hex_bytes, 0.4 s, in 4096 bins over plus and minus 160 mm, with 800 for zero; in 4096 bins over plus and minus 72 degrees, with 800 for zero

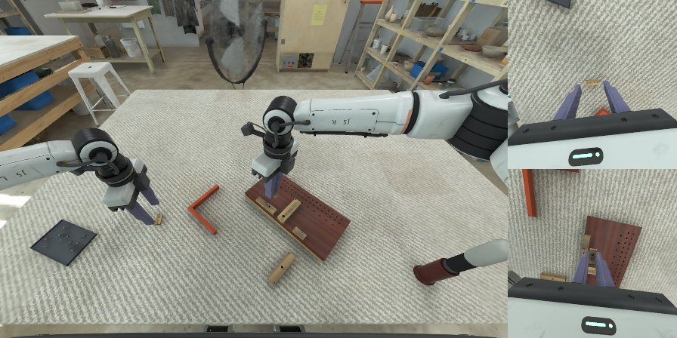R 56 455 318, 1 100 -1, 67 0 75, 16. L -312 495 272, 1 100 0, -13 0 99, 55. Base. Head 0 48. Camera 551, 0 74 67, 100 0 0

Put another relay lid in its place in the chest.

8F871F9377FC7F5841EE7800800800800800800910800800800800800
